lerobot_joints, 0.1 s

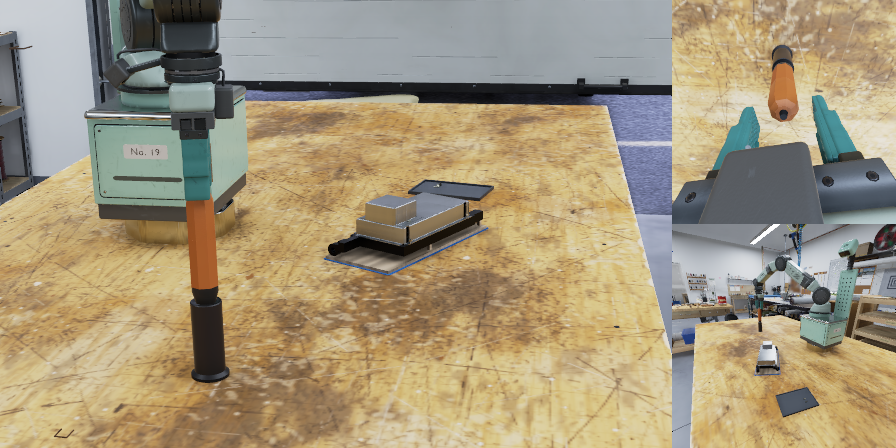R joints 57 49 -17 72 14 60 -92, 239 -579 248, 0 -2 -100, 28 -96 2, 56. Camera 637 -1728 570, -19 94 -30, 98 19 -2
{"j1.pos": 56.6, "j2.pos": 48.6, "j3.pos": -17.5, "j4.pos": 72.3, "j5.pos": 14.5, "j6.pos": 60.5, "j7.pos": -91.6, "grip.pos": 60}

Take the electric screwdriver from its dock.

{"j1.pos": 56.8, "j2.pos": 50.2, "j3.pos": -16.9, "j4.pos": 73.4, "j5.pos": 14.6, "j6.pos": 57.5, "j7.pos": -92.2, "grip.pos": 60}
